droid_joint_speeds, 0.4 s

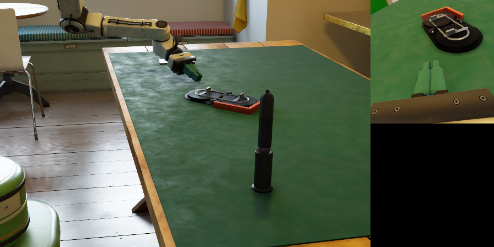R joints -96 48 108 105 73 47 72, 764 54 33, 45 -81 -39, -87 -49 0, 5. Torso joints 435. Base. Camera 336 -1912 578, 18 92 -34, 98 -19 0

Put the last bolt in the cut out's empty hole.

[0.42, 0.53, 0.23, 0.55, 1.26, -0.21, -1.68, 0.95, 0.000, 0.000, 0.000, 0.000]
